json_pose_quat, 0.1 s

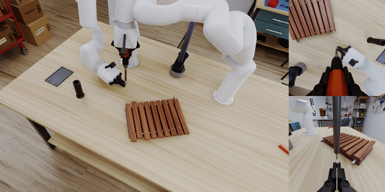R 321 -241 79, 10 97 -22, 99 -10 -1, 2. L 325 -215 310, -2 -2 -100, 40 -92 1, 30. Camera 958 134 887, -59 -21 -78, -42 90 8
{"right": {"position": [0.321, -0.241, 0.079], "rotation": [0.420, -0.582, -0.521, -0.463], "gripper": 0.002}, "left": {"position": [0.325, -0.215, 0.310], "rotation": [0.006, 0.978, 0.206, -0.009], "gripper": 0.030}}

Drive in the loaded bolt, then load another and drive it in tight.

{"right": {"gripper": 0.000}, "left": {"position": [0.329, -0.210, 0.318], "rotation": [0.007, 0.978, 0.207, -0.009], "gripper": 0.000}}
